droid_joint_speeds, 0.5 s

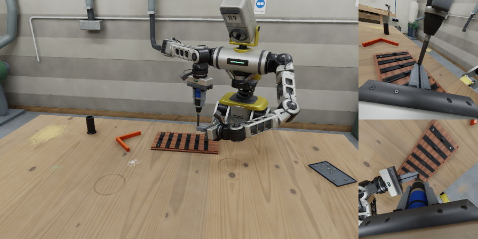R joints 106 16 -97 80 -74 90 78, 480 -40 211, 0 0 -100, -26 -97 0, 31. L joints 56 21 -65 60 -44 70 -93, 483 -29 87, -25 -94 -22, -97 26 0, 2. Torso joints 341. Base. Camera 1491 454 623, -79 -46 -40, -51 86 1

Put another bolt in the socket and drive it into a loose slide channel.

[0.00, 0.00, 0.00, 0.00, 0.00, 0.00, 0.00, 0.80, -0.13, -0.14, 0.15, -0.26, 0.20, 0.19, -0.24, 1.00, 0.000, 0.000, 0.000, 0.000]
